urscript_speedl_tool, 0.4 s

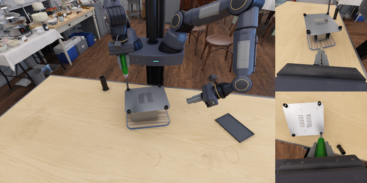R -98 367 618, -1 100 0, -99 -1 -10, 27. L 215 526 499, -79 58 21, 26 1 96, 2. Camera 657, -6 66 75, 100 8 0

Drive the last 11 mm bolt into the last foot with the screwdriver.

speedl(in_tool([0.001, 0.000, 0.003, 0.00, 0.00, 0.00]), a=5) # right
rq_move(255) # right
speedl(in_tool([0.011, 0.002, 0.007, -0.01, 0.04, -0.02]), a=5) # left
rq_move(254) # left
